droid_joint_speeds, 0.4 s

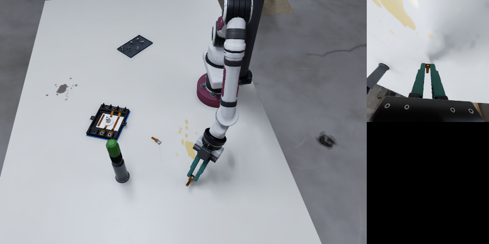R joints -78 38 120 -93 24 104, 169 389 803, 40 24 -88, -73 66 -15, 13. Camera 275 837 1661, -10 -61 -78, -99 15 1

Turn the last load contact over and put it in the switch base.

[-0.02, 0.12, -0.13, 0.04, 0.76, -1.48, 1.00]
